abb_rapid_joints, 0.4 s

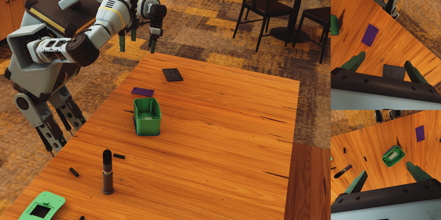R joints 132 27 -68 100 -67 115 -99, 418 -109 1197, 0 1 -100, 0 100 1, 110. L joints 67 79 -36 124 99 -96 68, 361 359 968, -8 -20 -98, -43 89 -15, 110. Torso joints 427. Base. Camera 1042 -1597 1923, -24 80 -55, 95 32 6
T_ROB_R: MoveAbsJ [132.1,26.7,-68.5,99.8,-67.3,115.0,-98.7], vmax, fine, tool0;
T_ROB_R: g_MoveTo 110.0;
T_ROB_L: MoveAbsJ [66.8,79.2,-35.8,124.4,99.0,-95.9,67.8], vmax, fine, tool0;
T_ROB_L: g_MoveTo 110.0;
Set_torso [426.7];
Set_base [0.0,0.0,0.0];

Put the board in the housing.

T_ROB_R: MoveAbsJ [132.5,26.6,-68.3,99.6,-67.1,115.3,-98.6], vmax, fine, tool0;
T_ROB_L: MoveAbsJ [80.4,67.5,-50.3,127.4,92.5,-99.3,73.7], vmax, fine, tool0;
